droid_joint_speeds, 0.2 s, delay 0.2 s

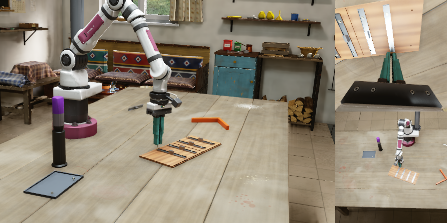R joints 12 38 112 -9 36 -168, 367 -80 800, 0 0 -100, -55 -84 0, 5. Camera 752 -1339 1242, -26 93 -25, 96 28 4

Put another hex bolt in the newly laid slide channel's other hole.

[0.04, 0.09, -0.13, -0.01, 0.05, -0.05, 1.00]
